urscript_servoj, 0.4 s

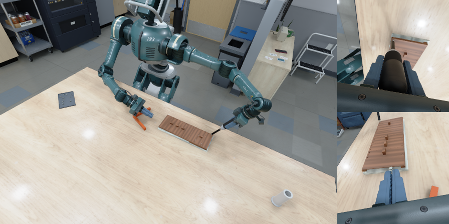R joints 45 -1 -65 76 -92 48 -54, 387 245 824, -16 90 -40, 98 18 0, 2. L joints 85 90 -83 48 -72 107 -129, 281 667 916, 1 -42 -91, 100 -1 1, 33. Torso joints 321. Base. Camera 1007 639 1612, -64 -29 -71, -49 87 9
servoj([0.7854, -0.0226, -1.1357, 1.3251, -1.6041, 0.8329, -0.9417]) # right
rq_move(251) # right
servoj([1.4840, 1.5701, -1.4439, 0.8411, -1.2603, 1.8757, -2.2545]) # left
rq_move(180) # left
set_torso([0.321])
set_base([0.000, 0.000, 0.0000])

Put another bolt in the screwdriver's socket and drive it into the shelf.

servoj([0.7845, -0.0222, -1.1356, 1.3257, -1.6039, 0.8327, -0.9423]) # right
rq_move(255) # right
servoj([1.5185, 1.7000, -1.3764, 1.2120, -1.2655, 1.8322, -1.9668]) # left
rq_move(255) # left
